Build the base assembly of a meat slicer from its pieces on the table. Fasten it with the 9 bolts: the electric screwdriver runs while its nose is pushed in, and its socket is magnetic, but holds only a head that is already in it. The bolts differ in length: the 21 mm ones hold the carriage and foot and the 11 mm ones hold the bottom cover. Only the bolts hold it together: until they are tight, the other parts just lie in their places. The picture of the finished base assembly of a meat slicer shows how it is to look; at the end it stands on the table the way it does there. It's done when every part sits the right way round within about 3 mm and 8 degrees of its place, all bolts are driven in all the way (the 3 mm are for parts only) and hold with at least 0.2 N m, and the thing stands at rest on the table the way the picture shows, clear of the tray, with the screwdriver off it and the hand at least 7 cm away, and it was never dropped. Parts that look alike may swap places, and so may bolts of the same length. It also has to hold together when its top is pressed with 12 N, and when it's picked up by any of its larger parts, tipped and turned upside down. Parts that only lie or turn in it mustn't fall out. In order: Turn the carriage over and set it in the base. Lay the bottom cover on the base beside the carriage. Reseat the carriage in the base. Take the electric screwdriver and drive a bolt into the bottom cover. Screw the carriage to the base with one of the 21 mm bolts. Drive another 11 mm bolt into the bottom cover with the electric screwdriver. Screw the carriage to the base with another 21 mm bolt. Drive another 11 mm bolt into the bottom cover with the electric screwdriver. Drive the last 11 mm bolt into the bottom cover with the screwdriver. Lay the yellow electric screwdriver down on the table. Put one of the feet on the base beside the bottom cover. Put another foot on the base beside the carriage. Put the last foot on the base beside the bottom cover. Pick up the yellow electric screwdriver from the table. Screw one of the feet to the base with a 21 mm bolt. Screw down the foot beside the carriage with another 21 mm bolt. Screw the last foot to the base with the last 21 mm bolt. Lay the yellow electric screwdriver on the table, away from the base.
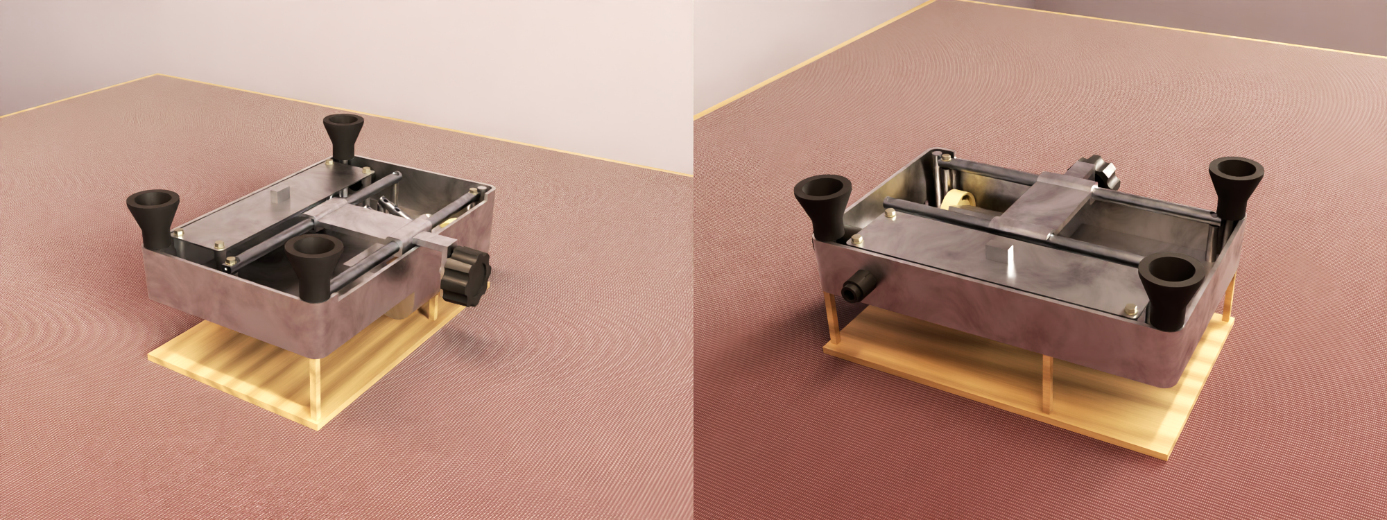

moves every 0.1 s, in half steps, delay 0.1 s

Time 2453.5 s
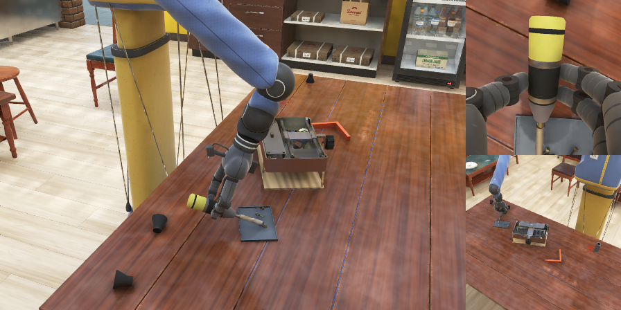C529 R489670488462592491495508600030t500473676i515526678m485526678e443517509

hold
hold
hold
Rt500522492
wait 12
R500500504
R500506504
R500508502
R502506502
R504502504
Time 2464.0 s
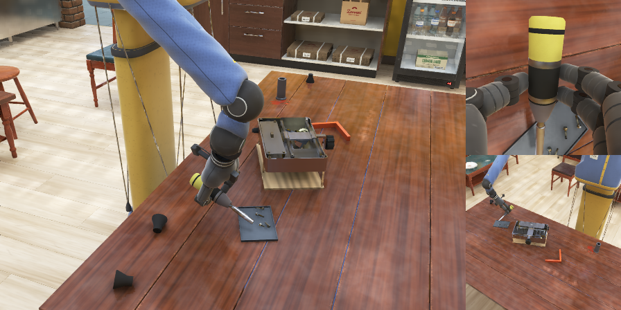C529 R487668502486586549559468574030t500473676i515526678m485526678e431521509

R520498522512500492500
R528502528518502490500
R528504524518502488500
R518506516512502492500
R506512508
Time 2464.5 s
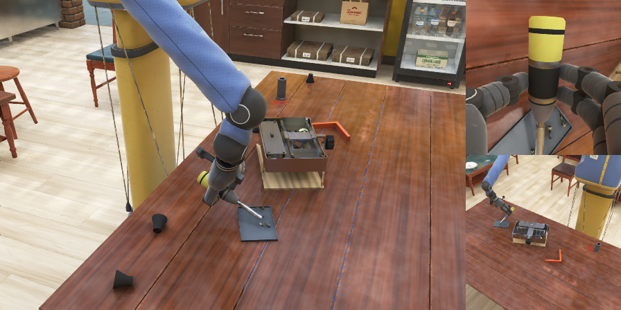C529 R493669506492581558557456569030t500473676i515526678m485526678e434524510

R500514504
R496512500500500498500
R494504500
R494498498
R496496498498498500500
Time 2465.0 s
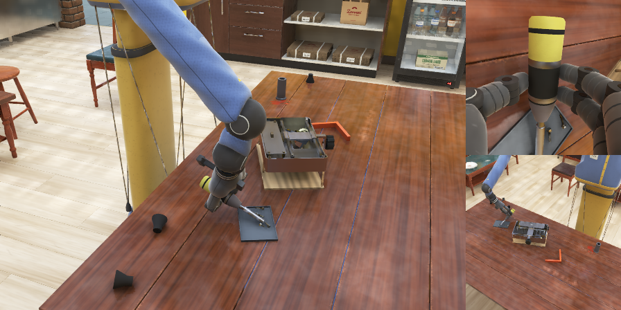C529 R494674507494580560557453568030t500473676i515526678m485526678e437527511

R496494498
R496494498500496500500
R494494496500496500500
R496494496500496500500
R496492496500496500500
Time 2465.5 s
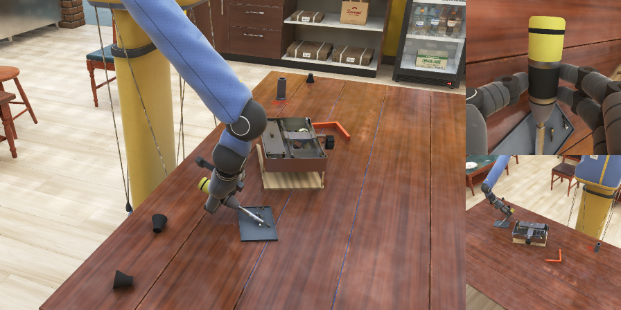C529 R493674505493580560555453569030t500473676i515526678m485526678e438527511

R498494496500496500500
R498494496500494500500
R496494496
R496494496500496500500
R494496496500496502500
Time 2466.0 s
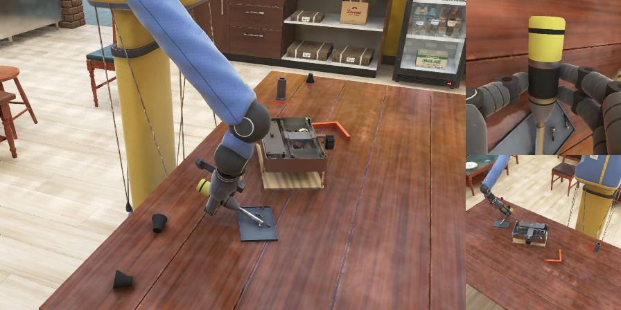C529 R492673504490580560552453571030t500473676i515526678m485526678e441528511

R496496498498496500500
R496496498498496500500
R494494496500494500500
R496494496
R496494496500496500500
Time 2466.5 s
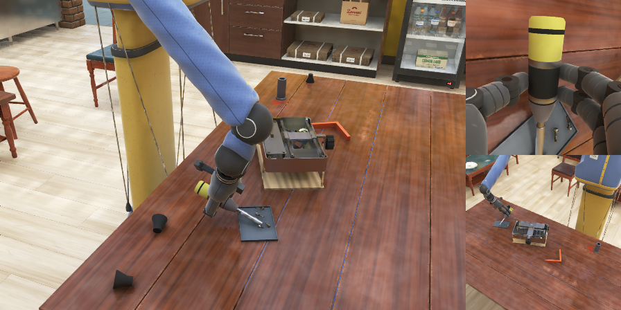C529 R491673502488580559549453574030t500473676i515526678m485526678e443528511

R496494496500496500500
R498492496500496500500
R498494496500496500500
R498496496498494500500
R498494498
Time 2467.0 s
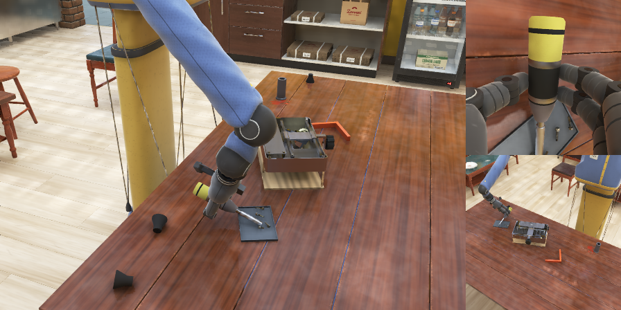C529 R491673500486580559546453575030t500473676i515526678m485526678e446529511

R496492500500496502500
R492488502
R492480506
R488474506
R484470506
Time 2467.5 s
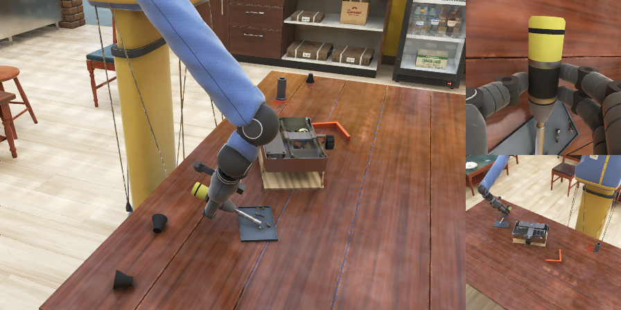C529 R489672499483580558544454577030t500473676i515526678m485526678e446528511

R486474504
Re512498502
R498494502
hold
hold
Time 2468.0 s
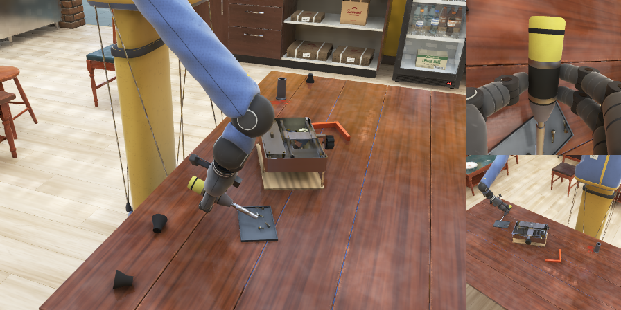C529 R487668500483580558544454577030t500473676i515526678m485526678e443524510

hold
hold
hold
hold
hold
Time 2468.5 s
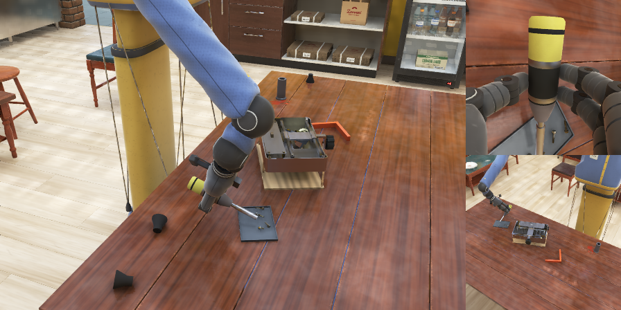C529 R487668499483580558544453577030t500473676i515526678m485526678e443524510

hold
hold
hold
hold
hold
hold
hold
hold
hold
hold
hold
hold
hold
hold
hold
hold
hold
hold
hold
Rm500483494
hold
hold
Ri500484495
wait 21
R500494502500498498500
R506490500498490496500
R514488496494482494500
R522486492492474492500
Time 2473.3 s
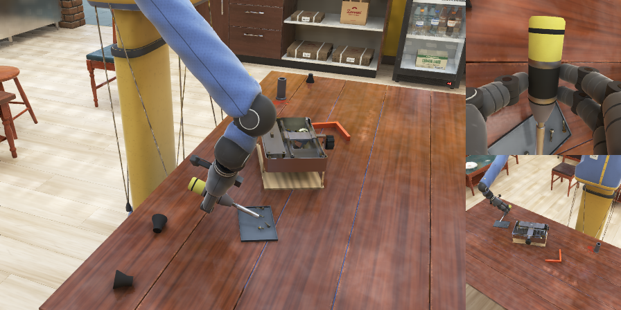C529 R488668499482581556540453579030t500473676i515526678m485526678e443524510

R524486488492470492500
R526486486492468492500
R524486486490466490500
R524484486490466490500
R524484488490466490500
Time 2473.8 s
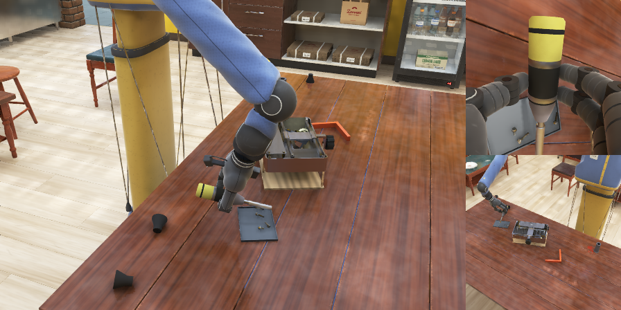C529 R495666494475587543511458590030t500473676i515526678m485526678e448520510

R526486488490466490500
R522488486490466490500
R524488486490466490500e520486502
R522490488490466490500
R526490488490466490500
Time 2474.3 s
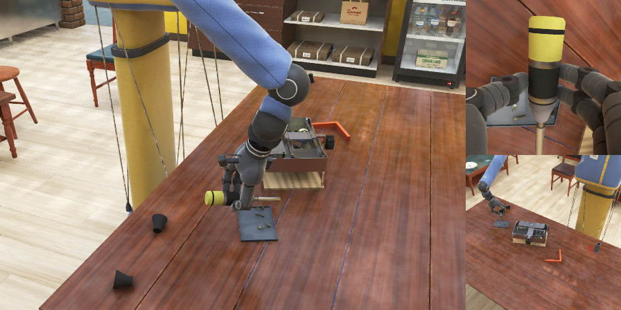C529 R501664489472592527478466591030t500473676i515526678m485526678e451515510

R524492486490466490500
R526490486490466488500
R524490486490468490500
R524490488490468490500
R526488488490466490500
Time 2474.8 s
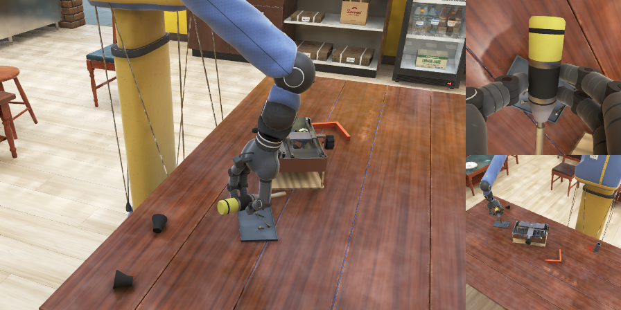C529 R508663484475596510447478582030t500473676i515526678m485526678e451512509

R524490488490466490500
R524492488490466488500e498490500
R522492486490466488500t500521492
R522492486492466488500e486504498
R520494486492466490500
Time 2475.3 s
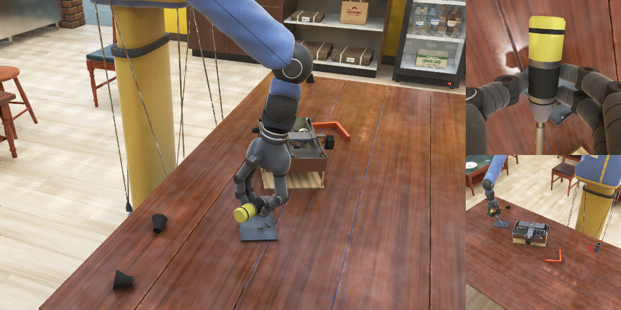C529 R515662479483598495422490562030t500473676i515526678m485526678e449508509

R520490486490468490500
R522490488490468488500
R522492488490466488500
R522494486490466488500
R522494486490466488500
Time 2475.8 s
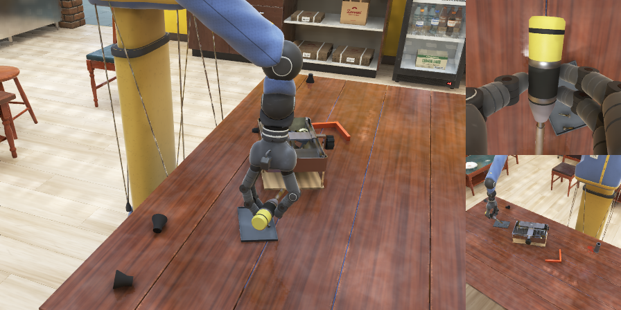C529 R522662474496599483406502534030t500473676i515526678m485526678e443508508

R518494484490466490500
R520494486490466490500
R522496486492466488500e474518500
R522500486492466488500
R520500484490468488500
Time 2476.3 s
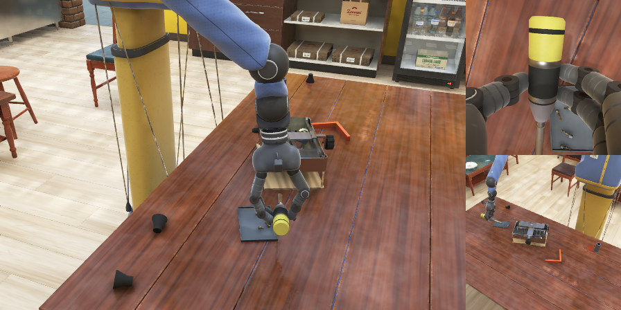C529 R529663469512596476401513503030t500473676i515526678m485526678e436508508

R524498484490466488500
R522500484490466488500
R520500486492466488500
R516500486492468488500
R516500486492472490500
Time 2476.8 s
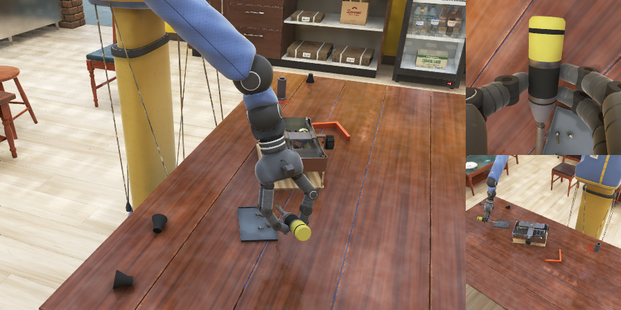C529 R536664464529592475407521470030t500473676i515526678m485526678e432510508

R514500488494476490500
R512502492496480492500
R504512496
R502516502498496498500
R498508502
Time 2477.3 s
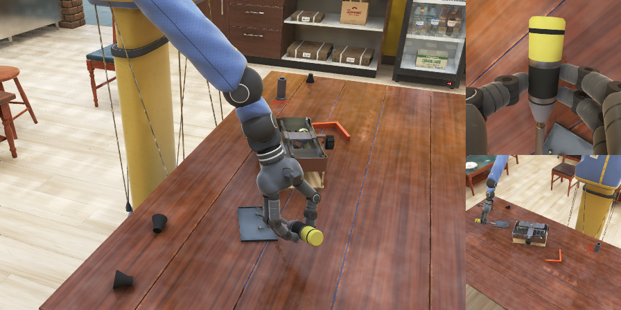C529 R540667461538590477415525454030t500473676i515526678m485526678e431512508

R496498502
hold
hold
hold
hold
hold
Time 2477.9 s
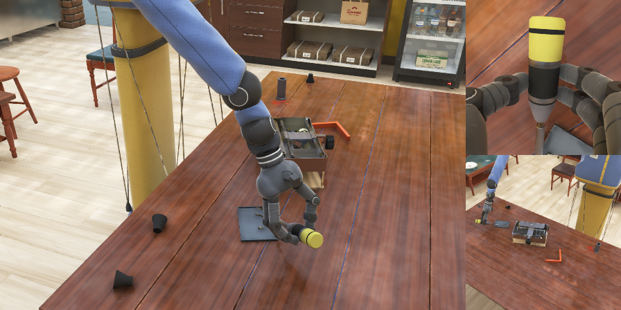C529 R539668461538589477415524454030t500473676i515526678m485526678e432512508

hold
hold
hold
hold
hold
hold
hold
hold
hold
hold
hold
hold
hold
hold
hold
hold
hold
hold
hold
Ri500483494
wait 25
R488502500500502500500
R476510498498504500500
R474512496
R482510498498502498500
R490508500
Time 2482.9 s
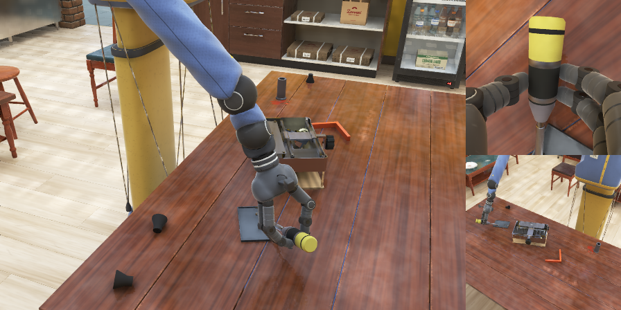C529 R536671460538589475414524455030t500473676i515526678m485526678e431513508

R496508504
R498502508
R496496512
R494494514
R494494514
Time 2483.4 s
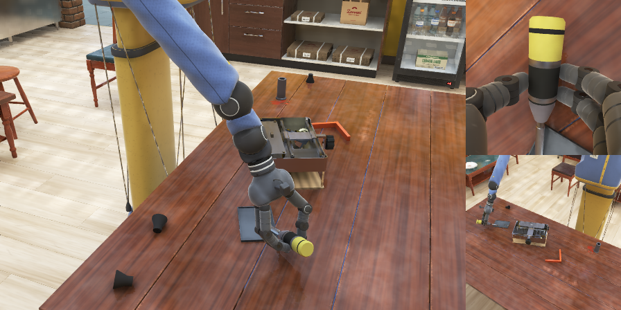C529 R535674461538589475414524455030t500473676i515526678m485526678e431515509

R492494514
R494494514
R494494512
R496494510
R500488502
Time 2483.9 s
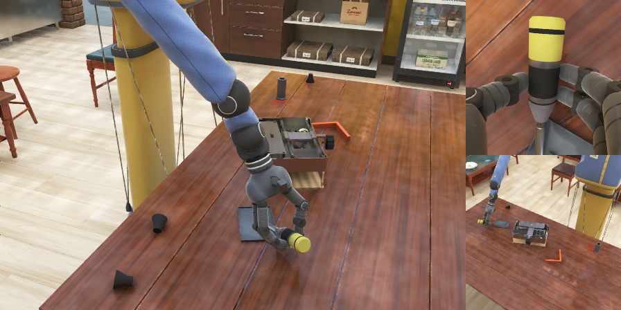C529 R533674464538589475414524455030t500473676i515526678m485526678e429514509

R504478494
R502470490
R500466494
R498472498
hold
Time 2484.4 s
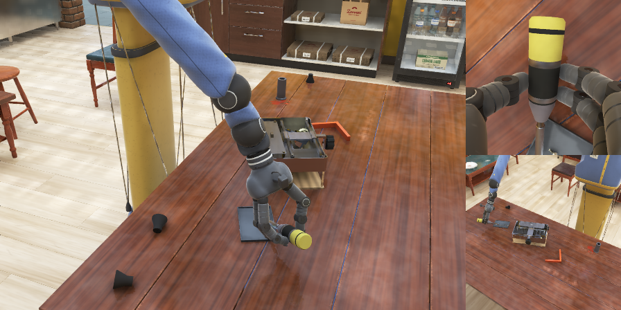C529 R534669462538589475414524455030t500473676i515526678m485526678e427512509

hold
hold
hold
hold
hold
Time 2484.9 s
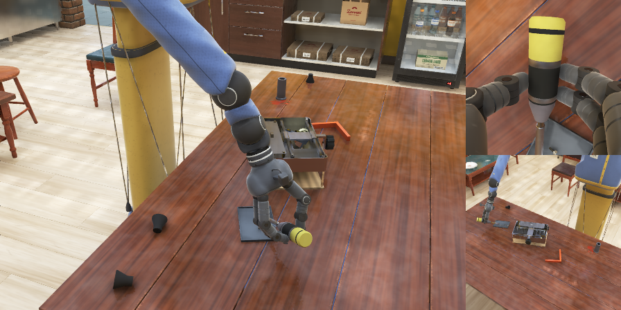C529 R534668462538589475414524455030t500473676i515526678m485526678e426512508

hold
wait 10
R494476506502506502500
R488454508506514502500
R482428512510522504500
R474412514512528506500
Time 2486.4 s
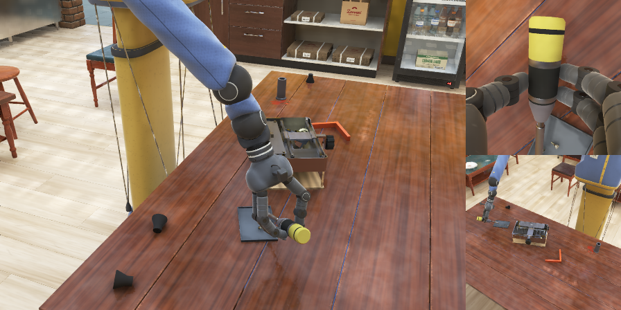C529 R532664463536590475412525460030t500473676i515526678m485526678e423510508

R472406516514532506500
R472410516514534506500
R472422514512536508500e486478500
R468436512512536508500
R470446514512536508500
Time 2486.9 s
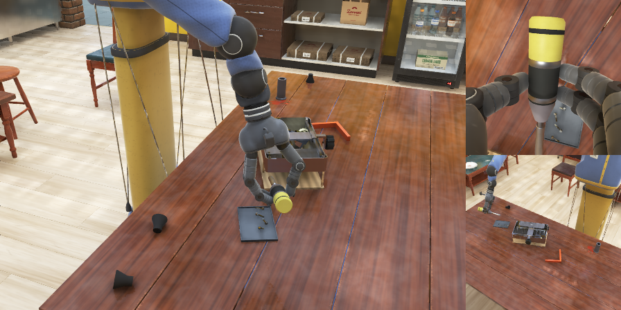C529 R525643466525594476403523491030t500473676i515526678m485526678e412503509

R468452518510536508500
R470458518510536508500
R468466516508538508500
R472474516506538508500
R472482516506536510500
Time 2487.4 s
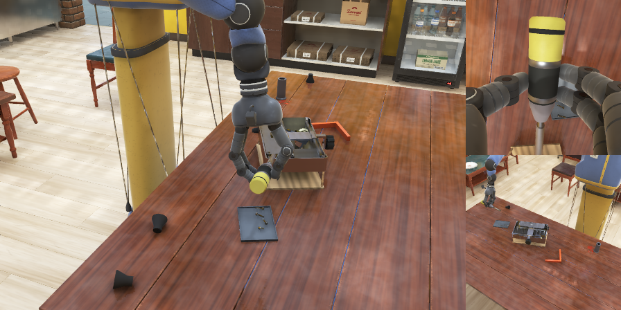C529 R516632470512597479405517526030t500473676i515526678m485526678e409501509

R472486516506536510500
R470490516504538510500
R470496516504538510500
R470502516502536510500e532498496
R470508516500536510500
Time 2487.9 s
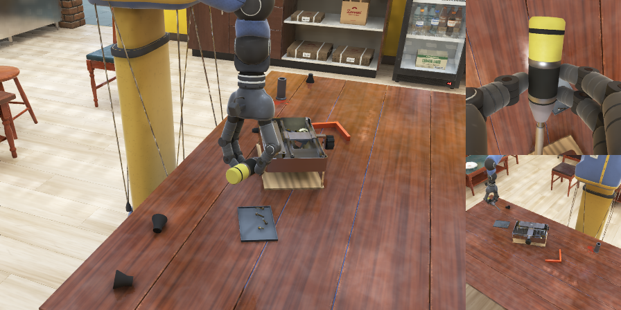C529 R508630473498598482418509557030t500473676i515526678m485526678e413501509

R472512516500536510500
R470518516500538510500
R468524514498538510500
R470528516496536510500
R472530516494536510500
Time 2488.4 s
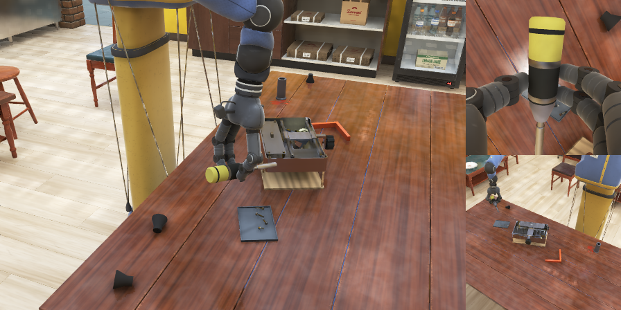C529 R500636477484598485442503582030t500473676i515526678m485526678e420502508

R470540516494534510500e544514498
R470552518494534510500
R472562516494534510500
R472574514492532510500
R472572512492528508500
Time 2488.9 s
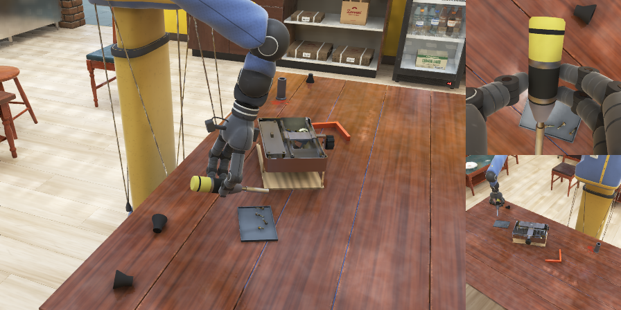C529 R492650481470595488472503596030t500473676i515526678m485526678e430507508

R474560512494524506500
R480544512494518504500e538526504
R484532510496514504500
R492516508498508502500
hold
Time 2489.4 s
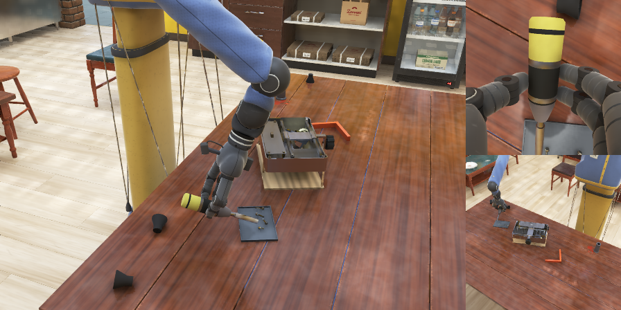C529 R486667483462592490492507599030t500473676i515526678m485526678e440514509

hold
R500494502
hold
hold
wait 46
R504502504506504500500
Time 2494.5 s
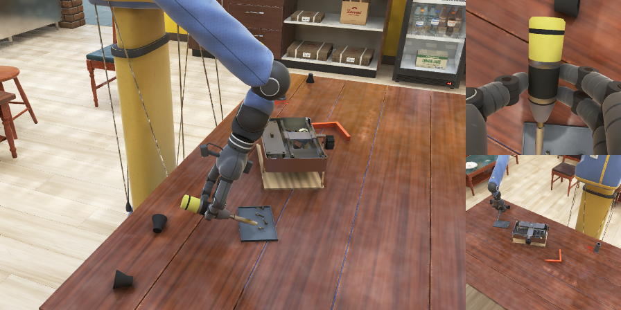C529 R486668483461592490493507599030t500473676i515526678m485526678e441515509

R512512504516508500500
R516516504518508500500
R514512502514504500500t500521493
R506506502508502500500
R502504502
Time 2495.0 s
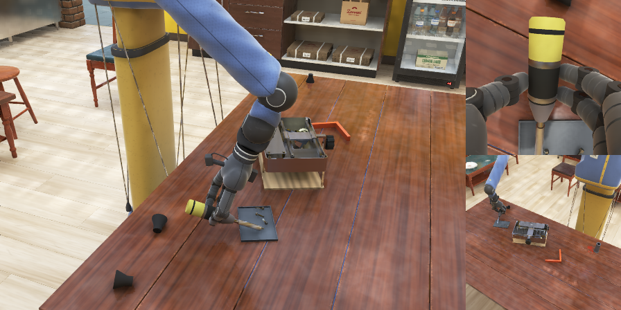C529 R489672484461592503498495600030t500473677i515526678m485526678e446518510

R500500506t500521492
R498496508500502498500
R498494508500504500500
R498494510500504500500
R500494510500506500500
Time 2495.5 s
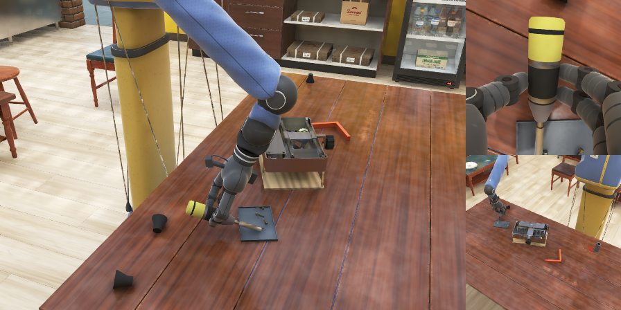C529 R489673485461592505500495600030t500472677i515526678m485526678e447519510

R498494508500506500500
R498496510500506500500
R498496510500506500500
R498494510500506500500
R498494510500506500500
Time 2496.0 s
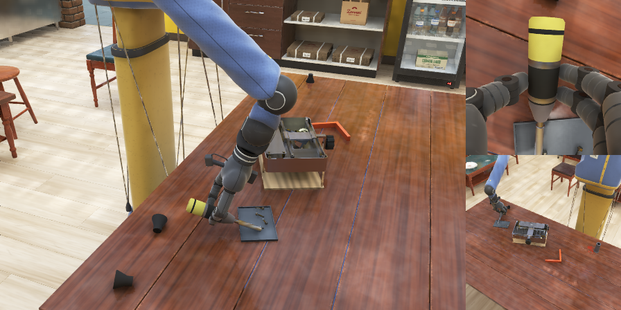C529 R489673487462592507505494600030t500472677i515526678m485526678e447520510

R500494510500506500500
R500494510500506500500
R500494510500506500500
R498496508500506500500
R500496508
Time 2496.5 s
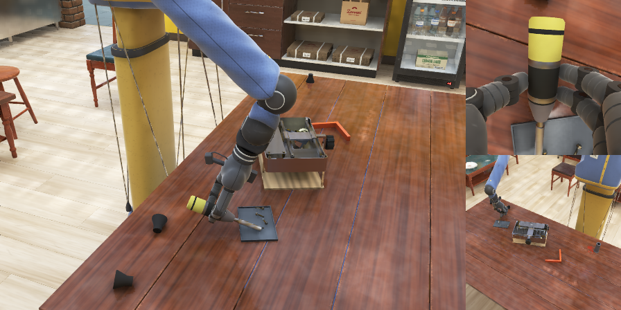C529 R489673489462592509511494599030t500472677i515526678m485526678e446520510

R500494510498504500500
R500494510498506500500
R500494508500506500500
R500494508500506500500
R502494508500506500500
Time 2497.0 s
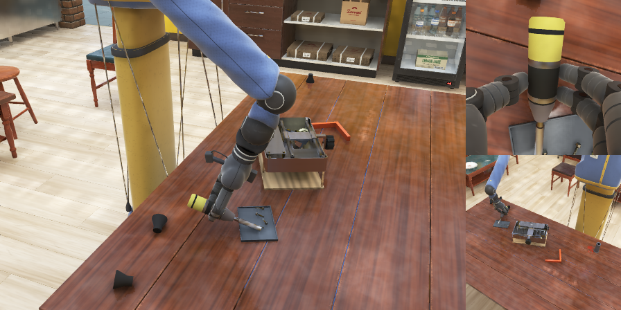C529 R489673491462592511516495599030t500472677i515526678m485526678e446520510

R500494510500506500500
R498494510500506500500
R498494510500506500500
R498494510500506500500
R498494512500506500500
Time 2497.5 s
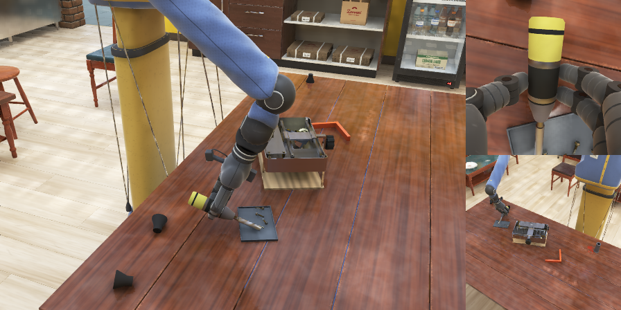C529 R489673493463592513521495598030t500472677i515526678m485526678e445521510

R498494510500506500500
R500494510500506500500
R500494510500506500500
R500494510500506500500
R498494508500506500500
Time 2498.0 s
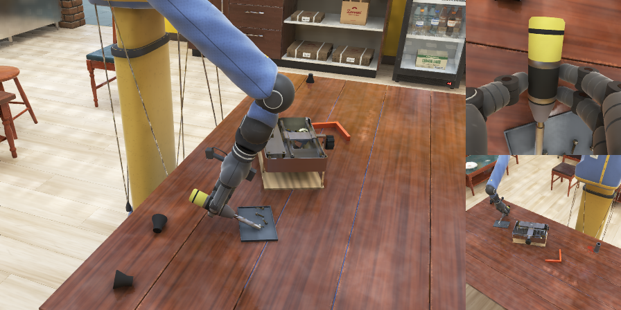C529 R489673495464592515527495596030t500472677i515526678m485526678e444521510

R500494508500506500500
R500494510500506500500
R500494510500506500500
R500494508500506500500
R502494508500504498500
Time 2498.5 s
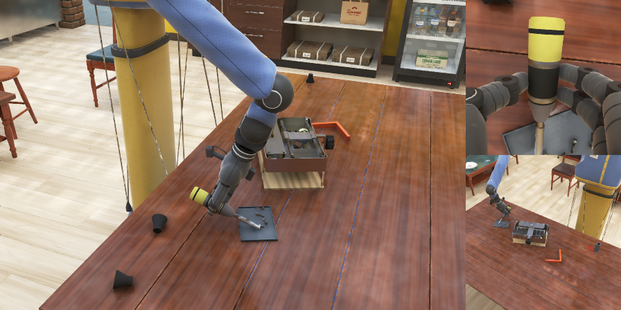C529 R489673497464592517532495595030t500472677i515526678m485526678e443521510

R502494510500504498500m500484495
R500494510500506500500
R500494508500506500500
R502494508500506500500
R502494508500506500500
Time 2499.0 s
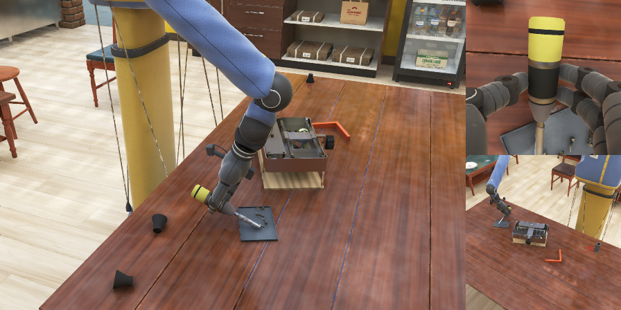C529 R490673499466592519537495593030t500472677i515526678m485526678e442521510

R502494508500506500500
R502494508500506500500
R502494508500506500500
R502494510500506500500
R502494510500506500500e510502500
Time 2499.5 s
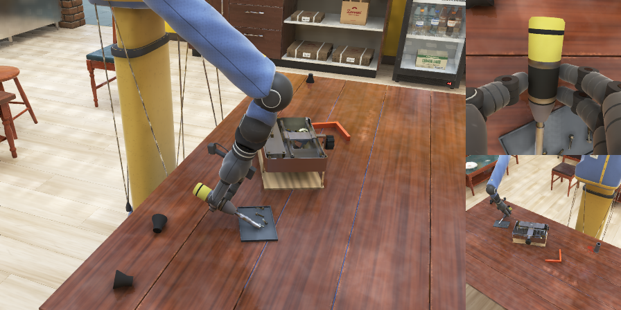C529 R491673500467592521542495591030t500472677i515526678m485526678e442521510

R500494510500506500500
R502494508500506500500
R502494508500506500500
R502494508500504500500t500522492
R498492508500504500500
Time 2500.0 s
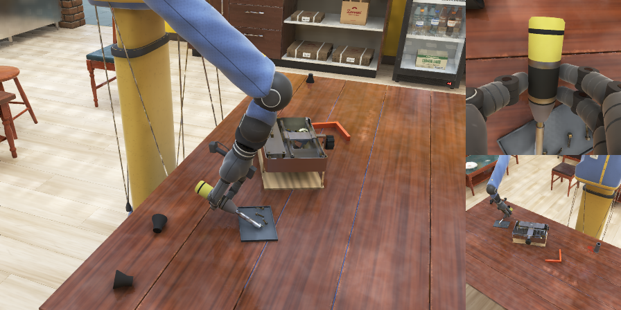C529 R492673502468592523547495588030t500472677i515526678m485526678e442521510

R496488506
R494484502502502498500
R494484498506504496500
R494488498510506496500
R492490496514506494500
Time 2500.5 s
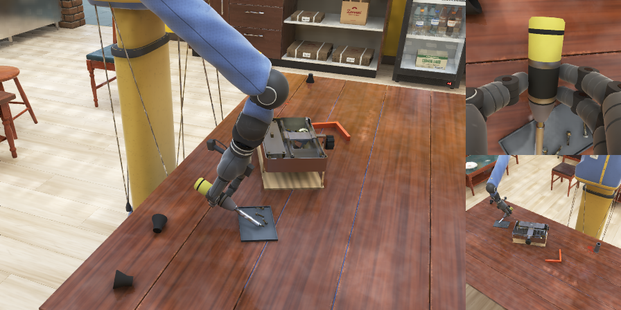C529 R491671502470592526550491586030t500473677i515526678m485526678e439520509

R492488494518508490500
R490488492520510488500
R490490494522510488500
R488492494522510488500
R488492494522510488500
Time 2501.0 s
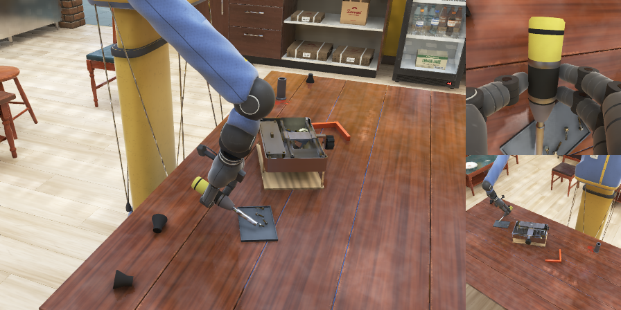C529 R489670501481588545554471579030t500472677i515526678m485526678e435521509

R488492494522510488500
R490492496520510490500
R492492498518508490500
R494494500516506492500
R494494500512506494500
